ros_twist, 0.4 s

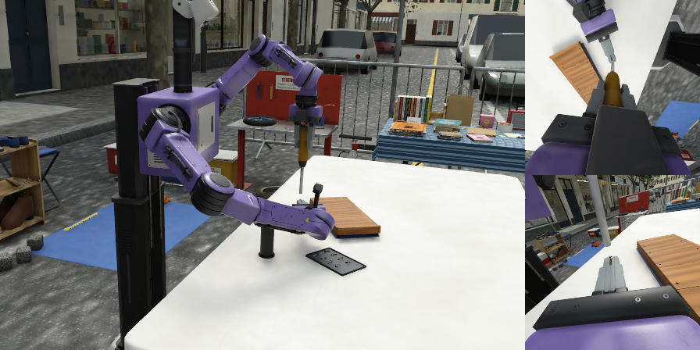R 462 -47 848, -34 94 -7, 94 35 0, 2. L 459 -40 1047, 0 0 -100, -98 19 0, 29. Base. Camera 610 -1597 1392, -17 95 -28, 98 19 3

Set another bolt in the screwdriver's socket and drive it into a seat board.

right_twist: {linear: {x: 0.000, y: 0.000, z: 0.000}, angular: {x: 0.00, y: 0.00, z: 0.00}}
right_gripper: {position: 0.000}
left_twist: {linear: {x: 0.000, y: 0.002, z: -0.022}, angular: {x: 0.00, y: 0.00, z: 0.00}}
left_gripper: {position: 0.000}
cmd_vel: {linear: {x: 0.000, y: 0.000}, angular: {z: 0.000}}
